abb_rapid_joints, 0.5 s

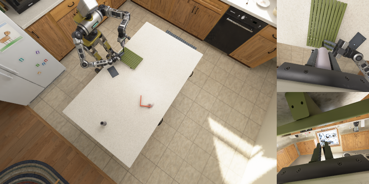R joints 37 40 -63 96 141 -27 86, 449 9 96, 24 97 -10, -97 24 0, 12. L joints 93 14 -74 84 91 -107 66, 454 26 247, -1 0 -100, -7 -100 0, 34. Torso joints 359. Base. Camera 1066 -690 1364, -13 27 -95, 85 53 4
T_ROB_R: MoveAbsJ [37.0,39.6,-63.5,96.0,141.1,-26.6,86.2], vmax, fine, tool0;
T_ROB_R: g_MoveTo 12.2;
T_ROB_L: MoveAbsJ [92.7,14.5,-74.1,84.0,91.2,-106.8,66.1], vmax, fine, tool0;
T_ROB_L: g_MoveTo 33.8;
Set_torso [359.1];
Set_base [0.0,0.0,0.0];

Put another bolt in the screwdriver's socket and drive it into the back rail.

T_ROB_R: MoveAbsJ [66.7,39.4,-92.0,95.0,118.6,-21.2,125.0], vmax, fine, tool0;
T_ROB_L: MoveAbsJ [94.0,16.2,-78.4,86.4,93.1,-102.9,67.1], vmax, fine, tool0;
T_ROB_L: g_MoveTo 23.8;
Set_torso [356.3];
